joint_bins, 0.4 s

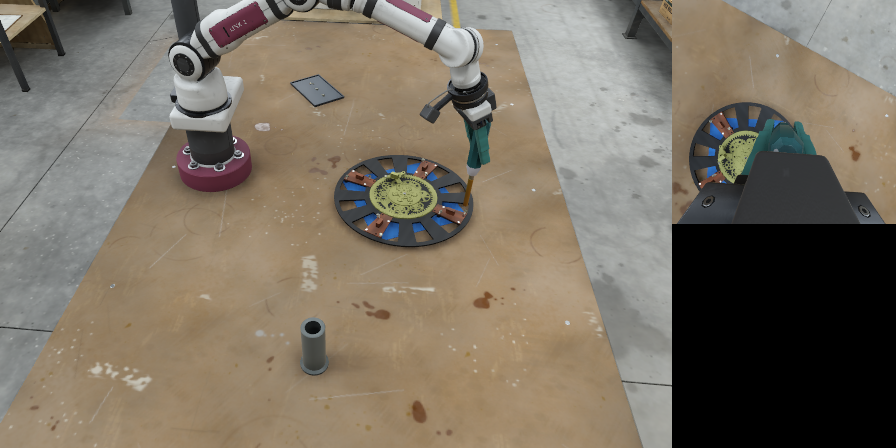R joints 15 50 59 -3 66 -63, 582 -103 929, 31 13 -94, 40 -92 0, 28. Camera 385 -996 1563, -7 72 -69, 100 10 0

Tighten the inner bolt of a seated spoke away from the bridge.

137 110 163 143 126 67 0
